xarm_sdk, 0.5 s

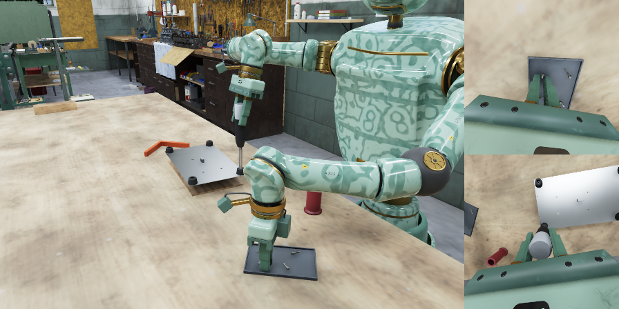R 483 -187 972, 26 0 -96, 0 -100 0, 31. L 625 171 775, 0 0 -100, -75 -66 0, 9. Base. Camera 958 655 1251, -44 -82 -37, -88 48 -2
right.set_servo_cartesian([483.0, -187.0, 972.1, 180.0, -15.3, 0.0])
right.set_gripper_position(241)
left.set_servo_cartesian([625.3, 170.8, 775.0, 179.9, -0.2, -48.9])
left.set_gripper_position(73)
base.move(0.0, 0.0, 0.0)

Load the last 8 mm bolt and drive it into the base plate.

right.set_servo_cartesian([481.6, -187.4, 968.4, 180.1, -15.4, -0.1])
right.set_gripper_position(4)
left.set_servo_cartesian([625.4, 170.3, 773.7, 179.7, -0.3, -48.9])
left.set_gripper_position(75)
base.move(0.0, 0.1, 0.0)
